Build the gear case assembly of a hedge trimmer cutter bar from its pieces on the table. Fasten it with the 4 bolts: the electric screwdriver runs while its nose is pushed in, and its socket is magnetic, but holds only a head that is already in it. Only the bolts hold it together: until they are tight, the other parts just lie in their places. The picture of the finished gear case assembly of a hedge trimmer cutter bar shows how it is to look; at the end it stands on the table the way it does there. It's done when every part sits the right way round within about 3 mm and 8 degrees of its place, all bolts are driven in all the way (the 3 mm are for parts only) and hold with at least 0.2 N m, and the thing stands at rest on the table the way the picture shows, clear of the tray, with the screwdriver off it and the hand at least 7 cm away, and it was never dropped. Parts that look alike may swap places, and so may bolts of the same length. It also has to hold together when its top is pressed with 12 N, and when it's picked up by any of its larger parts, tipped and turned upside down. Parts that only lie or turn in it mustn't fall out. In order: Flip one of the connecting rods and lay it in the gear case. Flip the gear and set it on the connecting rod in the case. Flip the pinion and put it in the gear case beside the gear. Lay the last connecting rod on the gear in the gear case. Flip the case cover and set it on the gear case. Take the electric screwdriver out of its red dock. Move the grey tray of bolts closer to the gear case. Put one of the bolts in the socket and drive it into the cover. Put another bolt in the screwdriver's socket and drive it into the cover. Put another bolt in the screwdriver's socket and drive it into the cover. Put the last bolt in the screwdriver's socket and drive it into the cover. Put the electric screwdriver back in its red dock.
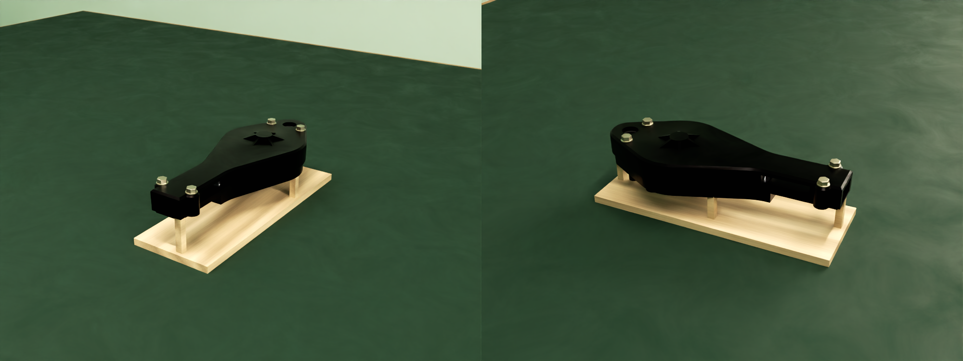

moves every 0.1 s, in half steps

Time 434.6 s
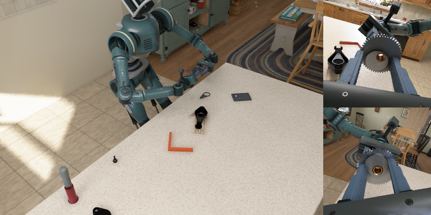C538 R547754659553501585575452454036e442752599 L548758660446500416416497554049e554758778

hold
R498498499 L499500502
R494498491 L504500509
R488498481500500500500 L512500519
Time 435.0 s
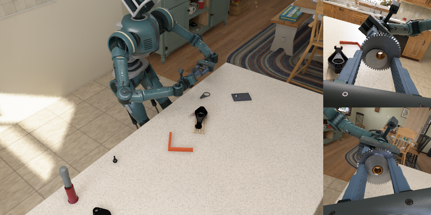C538 R546754658553501585575452454036e441751599 L548758662446500416416497554049e554758778

R488506466490500508500 L521500534501500498500
R491514454480502516500 L528502549
R498518451473502521500 L532506562511500493500
R504520455472502522500 L529512566520500487500
